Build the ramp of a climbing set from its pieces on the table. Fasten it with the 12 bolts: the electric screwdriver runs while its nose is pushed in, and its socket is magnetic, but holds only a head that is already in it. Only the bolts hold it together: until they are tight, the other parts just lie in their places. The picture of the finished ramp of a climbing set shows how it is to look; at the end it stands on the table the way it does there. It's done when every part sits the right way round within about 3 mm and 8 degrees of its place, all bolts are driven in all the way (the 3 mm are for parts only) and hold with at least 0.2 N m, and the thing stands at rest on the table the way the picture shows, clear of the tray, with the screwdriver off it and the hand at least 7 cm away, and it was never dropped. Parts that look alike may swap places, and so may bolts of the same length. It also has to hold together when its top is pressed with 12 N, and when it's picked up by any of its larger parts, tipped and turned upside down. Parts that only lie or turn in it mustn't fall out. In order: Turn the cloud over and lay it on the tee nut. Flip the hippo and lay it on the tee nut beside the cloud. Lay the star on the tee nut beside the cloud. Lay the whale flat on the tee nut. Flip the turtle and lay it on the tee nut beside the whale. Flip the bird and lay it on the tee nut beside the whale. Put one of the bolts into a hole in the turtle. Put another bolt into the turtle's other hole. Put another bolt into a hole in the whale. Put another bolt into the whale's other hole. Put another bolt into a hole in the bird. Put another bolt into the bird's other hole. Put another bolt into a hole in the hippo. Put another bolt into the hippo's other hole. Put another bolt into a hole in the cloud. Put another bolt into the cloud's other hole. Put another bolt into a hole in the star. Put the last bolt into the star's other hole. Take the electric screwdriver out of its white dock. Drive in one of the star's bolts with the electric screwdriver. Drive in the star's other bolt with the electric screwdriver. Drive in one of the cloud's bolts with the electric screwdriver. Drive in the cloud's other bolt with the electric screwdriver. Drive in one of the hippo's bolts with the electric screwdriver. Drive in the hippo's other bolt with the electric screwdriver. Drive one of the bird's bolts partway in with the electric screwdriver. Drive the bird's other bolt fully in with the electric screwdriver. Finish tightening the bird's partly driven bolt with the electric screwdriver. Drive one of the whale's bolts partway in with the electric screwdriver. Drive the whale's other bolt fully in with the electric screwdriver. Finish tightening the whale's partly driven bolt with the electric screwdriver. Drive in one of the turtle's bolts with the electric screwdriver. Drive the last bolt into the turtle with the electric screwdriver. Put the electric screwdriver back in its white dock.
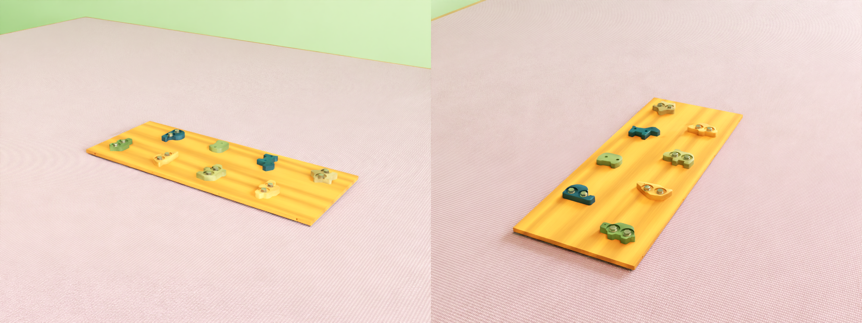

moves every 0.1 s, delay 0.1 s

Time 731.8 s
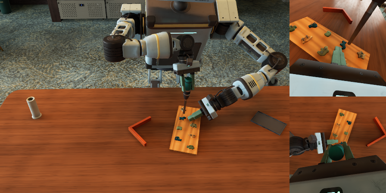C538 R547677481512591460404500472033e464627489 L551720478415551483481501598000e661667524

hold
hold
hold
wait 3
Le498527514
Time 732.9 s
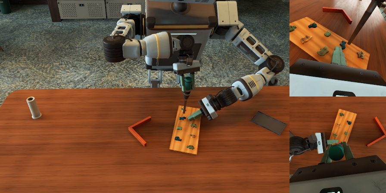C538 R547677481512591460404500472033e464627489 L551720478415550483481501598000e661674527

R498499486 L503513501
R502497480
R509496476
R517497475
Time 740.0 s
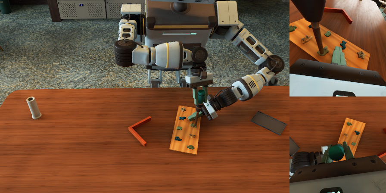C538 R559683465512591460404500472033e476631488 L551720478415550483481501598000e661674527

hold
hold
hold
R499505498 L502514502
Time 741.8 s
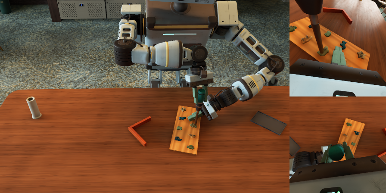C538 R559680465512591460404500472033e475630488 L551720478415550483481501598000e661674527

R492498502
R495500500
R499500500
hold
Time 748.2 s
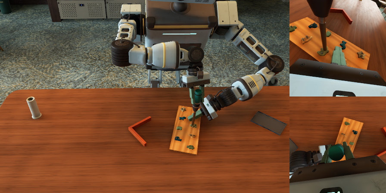C538 R556683466512591460404500472033e472631488 L551720478415550483481501598000e661674527

R500505499
hold
hold
hold
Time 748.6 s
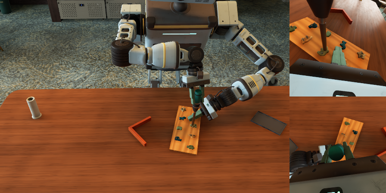C538 R556683466512591459404500472033e472631488 L551720478415550483481501598000e661674527

hold
R500505499
hold
hold
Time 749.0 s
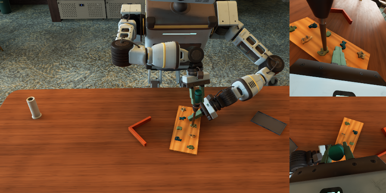C538 R556683466512591460404500471033e472631488 L551720478415550483481501598000e661674527

R499505498501501500500
hold
hold
R500505499
hold
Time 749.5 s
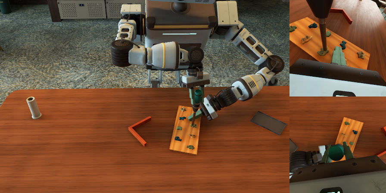C538 R556683466512591460404500472033e472632488 L551720478415550483481501598000e661674528

hold
hold
hold
hold
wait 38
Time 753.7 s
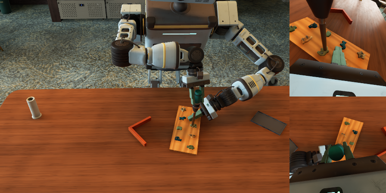C538 R556683466512591460404500472033e472632488 L551720478415550483481501598000e661674527

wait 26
R500504499
R500503499
R500501499
R500498499
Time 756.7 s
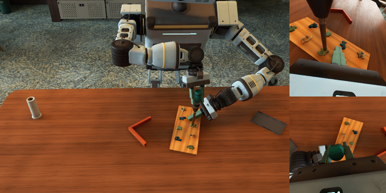C538 R556683466512591460404500472033e472631488 L551720478415550483481501598000e661674527

R500494498
R499489495
R497484490
R495487480
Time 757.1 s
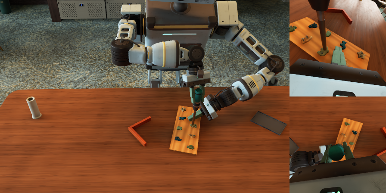C538 R556680465512591460404500472033e472630488 L551720478415550483481501598000e661674527

R494490470
R493495467
R493499471
R495504481
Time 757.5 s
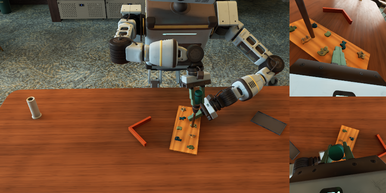C538 R554676456512591460404500472033e471628488 L551720478415550483481501598000e661674527

R498506490
R500504496
hold
hold
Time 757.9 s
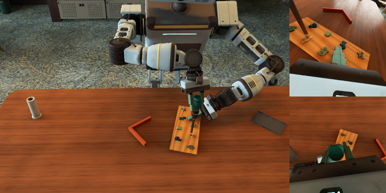C538 R552678449512591460404500472033e470630488 L551720478415550483481501598000e661674528

hold
R500500499
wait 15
R500502499
R500504498
R500507497
R499507497
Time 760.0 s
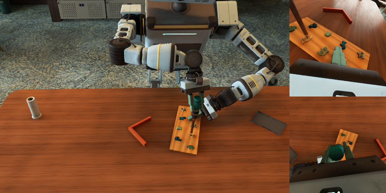C538 R552678448512591460404500472033e470630488 L551720478415550483481501598000e661674528

R499506498
R500504499
R500503499
hold
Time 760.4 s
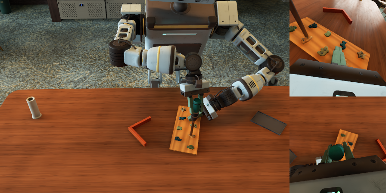C538 R551681448512591460404500472033e470631488 L551720478415550483481501598000e661674528

R501501500
R501500500
R501500501
R502500501
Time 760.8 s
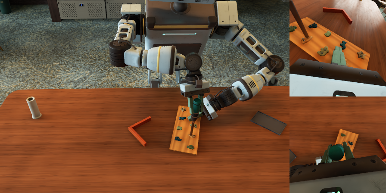C538 R552681448511591460404500472033e471632488 L551720478415550483481501598000e661674528

hold
hold
R500501499
R500502499
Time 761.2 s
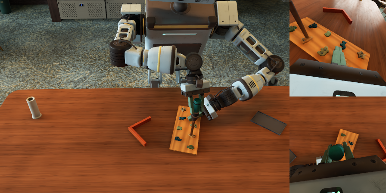C538 R552681448511591460404500472033e471631488 L551720478415550483481501598000e661674527

R499502499
R499502499
hold
L503513502
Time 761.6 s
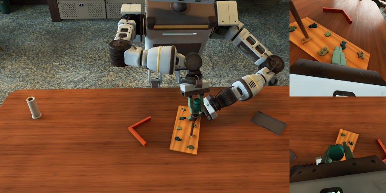C538 R552681448512591460404500472033e470632488 L551720478415550483481501598000e661674527

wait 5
R500503499
R500504499
R500505499
hold
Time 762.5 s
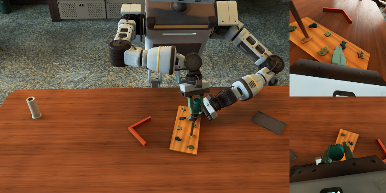C538 R552682448512591460404500472033e470632488 L551720478415550483481501598000e661674528

hold
R500504499 L502514502
R500505499
hold
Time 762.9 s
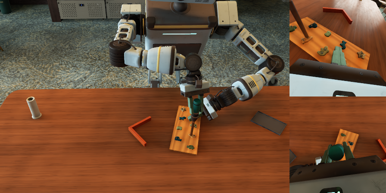C538 R552682448512591460404500472033e470632488 L551720478415550483481501598000e661674528

hold
hold
R500505499
hold
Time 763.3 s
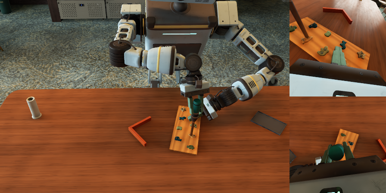C538 R552682448512591460404500472033e470632488 L551720478415550483481501598000e661674528

hold
hold
hold
hold
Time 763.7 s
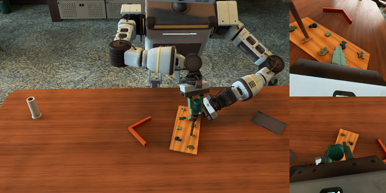C538 R552682448512591460404500472033e470632488 L551720478415550483481501598000e661674528

hold
hold
hold
hold
